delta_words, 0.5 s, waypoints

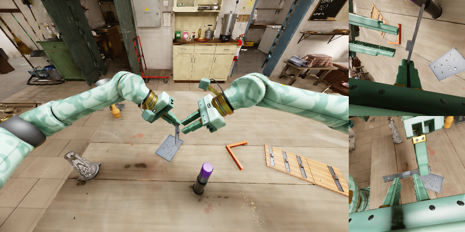R 39 297 268, -73 68 1, 2 0 100, 28. L 8 322 310, 68 73 -1, -73 68 1, 3. Base. Camera 1337, 0 68 73, 100 0 0

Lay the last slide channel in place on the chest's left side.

R left 18 down 18 near 1 ccw 1 L right 0 tipaway 0 close 3
